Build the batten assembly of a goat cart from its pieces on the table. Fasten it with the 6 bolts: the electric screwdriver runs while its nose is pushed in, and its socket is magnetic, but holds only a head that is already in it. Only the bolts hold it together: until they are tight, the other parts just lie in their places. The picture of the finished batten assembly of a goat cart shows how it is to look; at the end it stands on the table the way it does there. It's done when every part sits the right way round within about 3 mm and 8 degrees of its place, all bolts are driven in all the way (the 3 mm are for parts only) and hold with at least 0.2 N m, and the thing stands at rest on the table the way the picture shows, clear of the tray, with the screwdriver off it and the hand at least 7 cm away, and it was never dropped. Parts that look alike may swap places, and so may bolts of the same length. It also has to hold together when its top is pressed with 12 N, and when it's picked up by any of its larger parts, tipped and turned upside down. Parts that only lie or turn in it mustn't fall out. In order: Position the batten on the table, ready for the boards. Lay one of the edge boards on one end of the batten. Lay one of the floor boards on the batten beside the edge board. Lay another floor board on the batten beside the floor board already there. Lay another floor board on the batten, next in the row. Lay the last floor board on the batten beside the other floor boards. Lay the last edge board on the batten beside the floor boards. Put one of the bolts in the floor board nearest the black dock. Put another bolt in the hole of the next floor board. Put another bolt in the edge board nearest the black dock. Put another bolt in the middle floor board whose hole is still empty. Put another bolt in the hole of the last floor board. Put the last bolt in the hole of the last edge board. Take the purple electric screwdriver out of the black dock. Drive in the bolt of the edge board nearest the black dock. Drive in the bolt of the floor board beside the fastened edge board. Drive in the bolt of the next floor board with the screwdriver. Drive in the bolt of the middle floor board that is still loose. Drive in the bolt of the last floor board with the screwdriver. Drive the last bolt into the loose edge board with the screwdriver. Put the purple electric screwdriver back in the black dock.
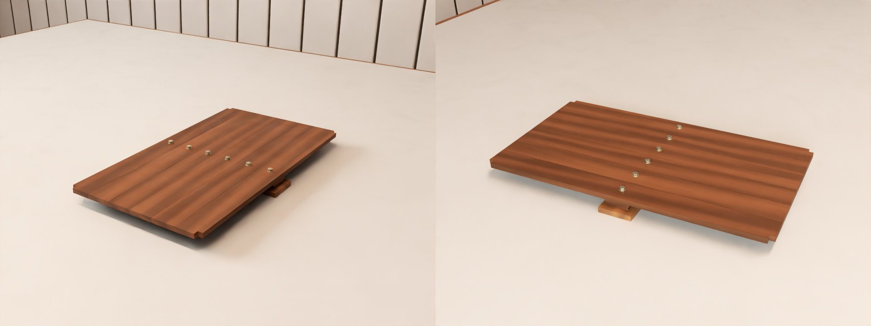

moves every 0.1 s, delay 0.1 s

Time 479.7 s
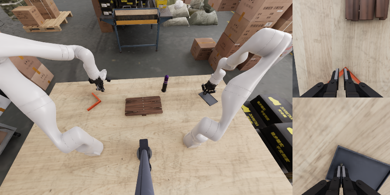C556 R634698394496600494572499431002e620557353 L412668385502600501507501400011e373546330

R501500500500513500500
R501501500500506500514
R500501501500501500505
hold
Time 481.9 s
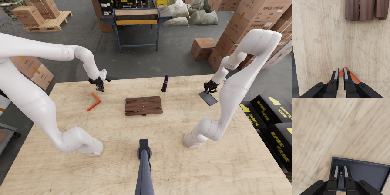C556 R639698398495600495558499419011e616559358 L412668385502600501507501400011e373546330

R500500500
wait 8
R500501500
hold
R500501500500500500489
hold
hold
hold
hold
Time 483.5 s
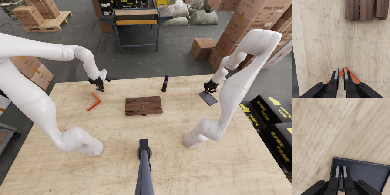C556 R639698398495600495558499419006e616559358 L412668385502600501507501400011e373546330

hold
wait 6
Re496500502
hold
hold
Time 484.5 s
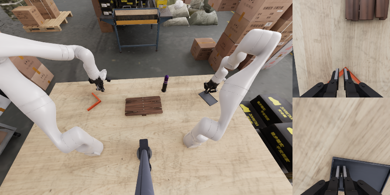C556 R639698398495600495558499419006e616559359 L412668385502600501507501400011e373546330

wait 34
R500499500
R500496499
R498489500500499500500
R495481499501497501500
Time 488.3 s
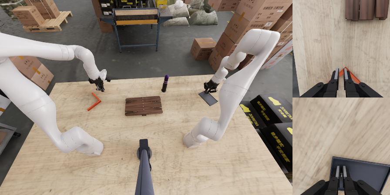C556 R639698397494600494558499419006e615559359 L412668385502600501507501400011e373546330

R486477496501493503500
R477477491500488505500
R464482488501482507500
R454487484502478509500
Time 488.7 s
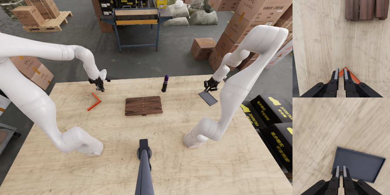C556 R632688395491599495569503427006e613552351 L412668385502600501507501400011e373546330

R449492481504475510500
R448493481505474511500
R447494480505473511500
R446495479506474511500
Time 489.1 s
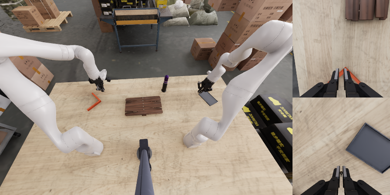C556 R614685389480598495587515453006e613547345 L412668385502600501507501400011e373546330

R445495480507474512500
R445496480508474512500
R445496481510475512500
R446497480510475512500
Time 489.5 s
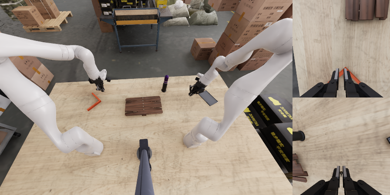C556 R589683379466594494594534496006e615545338 L412668385502600501507501400011e373546330

R447496480511475512500
R446497479512476512500
R446498479513477512500
R446498480513477512500
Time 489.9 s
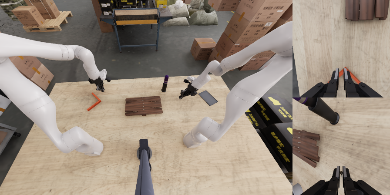C556 R569682372455589495585544530006e619545336 L412668385502600501507501400011e373546330

R446497482514477512500
R445498482515477512500
R446498481516478512500
R446499480517479512500
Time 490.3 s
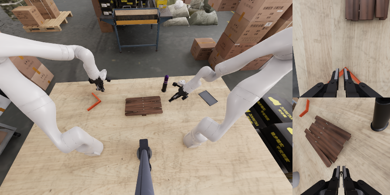C556 R547681365443582495561546564006e627552340 L412668385502600501507501400011e373546330

R446499480518480512500
R446500480518480513500
R446501480519481513500
R446501480519482512500
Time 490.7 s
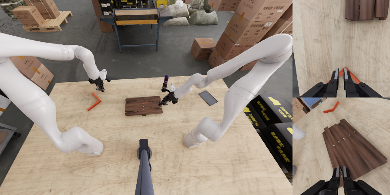C556 R522682356431572495527532591006e632571358 L412668385502600501507501400011e373546330

R448502481519483511500
R453505483518485510500
R462509486514488509500
R472513490510492506500
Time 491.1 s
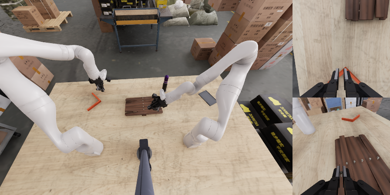C556 R503683349423564495503511599006e623583373 L412668385502600501507501400011e373546330

R484515495506496504500
R493515497
R498513500501500500500
R499510500
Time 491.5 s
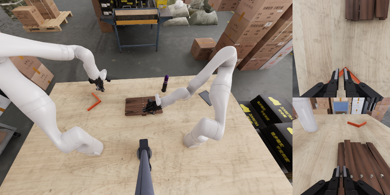C556 R495689347419559495494501600006e615597384 L412668385502600501507501400011e373546330

hold
R501502500
hold
hold
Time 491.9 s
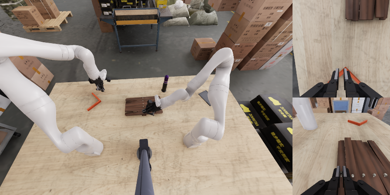C556 R495691347420559495494500600006e614598385 L412668385502600501507501400011e373546330

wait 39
R499501500
R499503501
R499504501
R499503500
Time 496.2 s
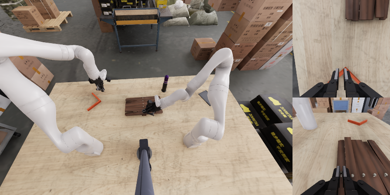C556 R495692347420559495495500600006e614599385 L412668385502600501507501400011e373546330

R500502500500500502500
R500501500500500505500
R502502500499500508500
R502502500499500511500
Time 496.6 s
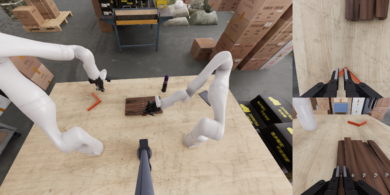C556 R495692347417556495494500600006e617604386 L412668385502600501507501400011e373546330

R503503500499500513500
R502503500499500510500
hold
R500501500
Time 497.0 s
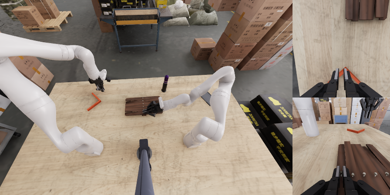C556 R496693347410542495495500600006e634628380 L412668385502600501507501400011e373546330

hold
hold
R500500500e494490503
hold
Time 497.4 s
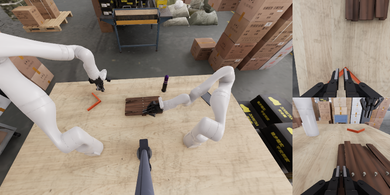C556 R496693347410543495494501600006e634626381 L412668385502600501507501400011e373546330

hold
hold
hold
hold
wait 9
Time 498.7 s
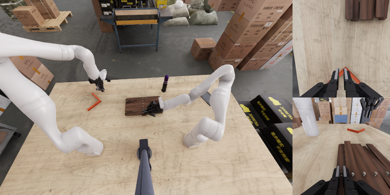C556 R496693347410543495494501600006e633625381 L412668385502600501507501400011e373546330

hold
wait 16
R500500500500500500514
R500500500500500500506
hold
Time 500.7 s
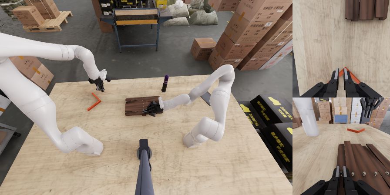C556 R496693347410543495494501600014e633625381 L412668385502600501507501400011e373546330

hold
hold
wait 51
R500499500
R502497500
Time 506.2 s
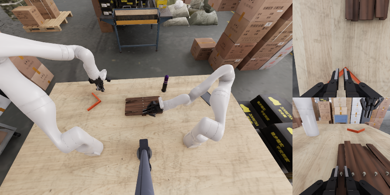C556 R496693347410543495494501600012e633625381 L412668385502600501507501400011e373546330

R504493501
R507486503501500499500
R510479507501499497540
R515474514502499493540
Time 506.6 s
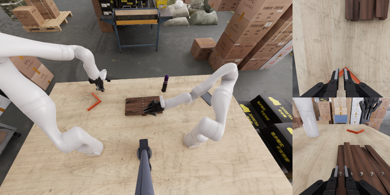C556 R498689348410544495494500600012e635621380 L412668385502600501507501400011e373546330

R519473522504498489540
R521474527505497487537
R521476531505497485500
R521479532505497484500
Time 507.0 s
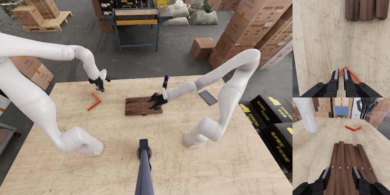C556 R507677359420560496491495599056e635583366 L412668385502600501507501400011e373546330

R520480532505497484500
R521480532505496484500e475444467
R521479532505496484500e466446467
R522478533504495483500e459450469
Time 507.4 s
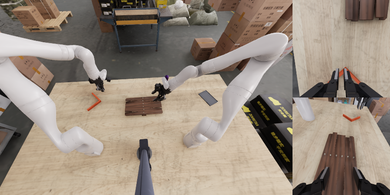C556 R515669370434575497485491599057e629564355 L412668385502600501507501400011e373546330

R523478534504495482500e455457473
R524476536504495481500e451463476
R525476537504494480500
R527475539504494480500
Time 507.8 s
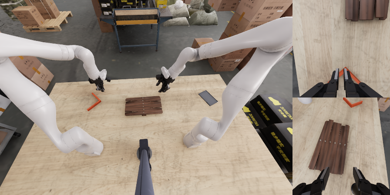C556 R525660384456590498477491597057e611546343 L412668385502600501507501400011e373546330

R528475539504494479500
R527475540504494479500
R525480537503494480500
R522488533502495482500
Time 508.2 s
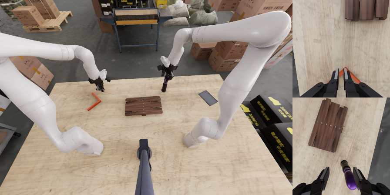C556 R538648401485599500465494593057e595541343 L412668385502600501507501400011e373546330

R516497525501496486500
R510503517501497491500
R506509509500499495500
R503509503
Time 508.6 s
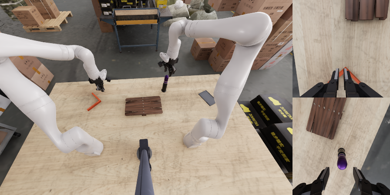C556 R543648408499600501461499592057e590544350 L412668385502600501507501400011e373546330

R500506501
hold
hold
hold
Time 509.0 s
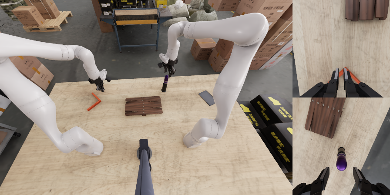C556 R543649409500600501461499592057e590544350 L412668385502600501507501400011e373546330

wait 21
R500502500
R500506500
R500512500
R500521501500499499500
R500527501
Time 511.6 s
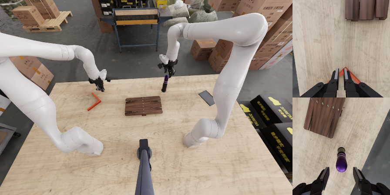C556 R543652409500600501461499592057e589546352 L412668385502600501507501400011e373546330

R500529500
R500525500
R499518500
R500511500
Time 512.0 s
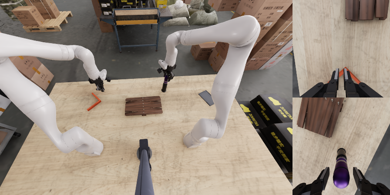C556 R543664409501600501460500592057e589549357 L412668385502600501507501400011e373546330

hold
hold
hold
R500500500501500500460
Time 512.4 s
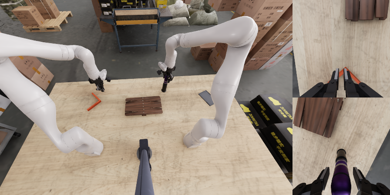C556 R543666409500600501460499592057e589549357 L412668385502600501507501400011e373546330

R500500500500500500460
R500500500500500500460
hold
hold
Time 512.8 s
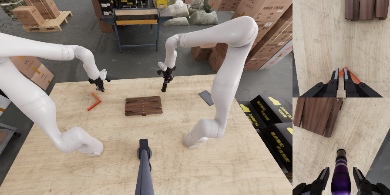C556 R543666409500600501460499592056e589549357 L412668385502600501507501400011e373546330

R500500500500500500460
R500500500500500500490
R500500500500500500490
R500500500500500500490
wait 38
R500498500 L503501499500500499497
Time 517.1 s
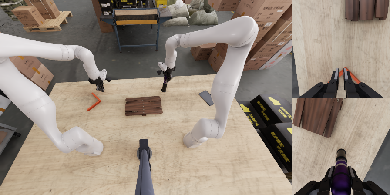C556 R543666409500600501460499592033e589549357 L412668385502600501507501400011e373546330

R500496500 L507502497500500498500
R500488500 L516504494500500495500
R500478501 L526507491501500491500
R500466501 L536510487501500487500
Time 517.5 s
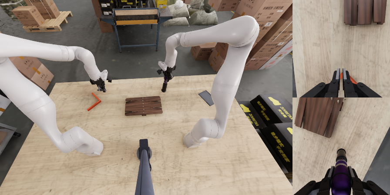C556 R543663409500600501460499592033e589548356 L417670383507600501507501400006e373547330

R500458500 L543511485501500484500
R498453499 L548511484501500482500
R496454499 L549512483502500482500e478518509
R490462497 L550512483502500481500
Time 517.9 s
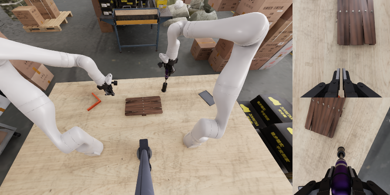C556 R542643409500600502460499592033e589543348 L438675376531595503507500400006e365552332

R481472493499500499500 L551512482502500481500
R471487488499500498500 L550512483502500481500
R462497485500500497500 L549512482501500482500
R457506482500500497500 L545511483501500482500
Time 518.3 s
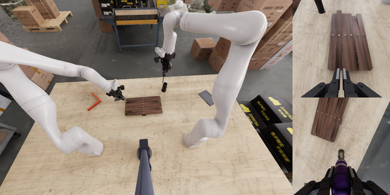C556 R534636405502600501460500592033e584542347 L456679370552585504507500400006e361559338

R457509481 L544510483502500483500
R459510482500500498500 L542510484502500484500
R457510482500500498500 L543510484501500484500
R453511481499500498500 L541510485501500484500
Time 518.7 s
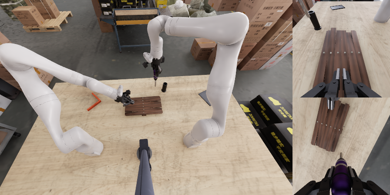C556 R513641397506600500460502592033e569544351 L476684362572569505507500400006e361575354

R452510480500500498500 L536512487501500487500
R454512480500500497500 L530513490501500490500
R460513483 L521513493501500493500
R469516486500500499500 L512512496
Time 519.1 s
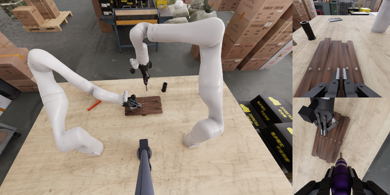C556 R494646389510600500461504592033e554549354 L489689358582557505507500400006e367589367

R481519492 L506509499
R489521495 L504505500
R496520499500500500500
R499518500 L500501500
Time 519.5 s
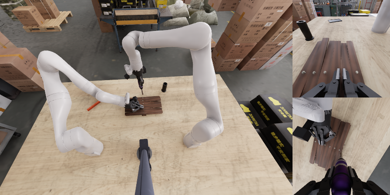C556 R489653387510599500461504592033e549552356 L491692357582557506507500400006e370591370

R500513500
R501509500
hold
hold
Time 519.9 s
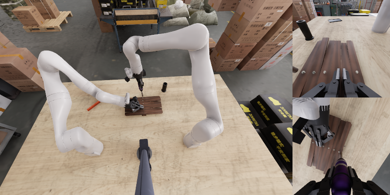C556 R489658387510599500461504592033e548554358 L491692357582557506507500400006e371591370

R500499500
L500500501500500499500
hold
hold
hold
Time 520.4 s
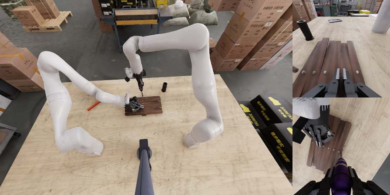C556 R489659387510599500461504592033e548554358 L490692358583556506507500400006e370592370

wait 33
R500500497500500499500 L500502500
R499501493 L500504500
R499501491 L500506500
R500501492 L500505500
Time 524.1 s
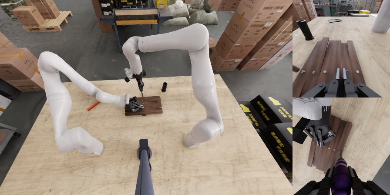C556 R489659385511599500461505592033e548553357 L490693358583556506507500400006e370594370

L500505499
R500501498 L500505499
hold
R500501500
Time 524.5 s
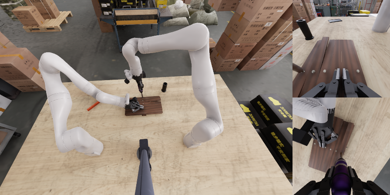C556 R489659384511599500461504592033e548553356 L490694358583556506507500400005e369595371

R500501500
R500501500
R501501500
R502502499500500501500
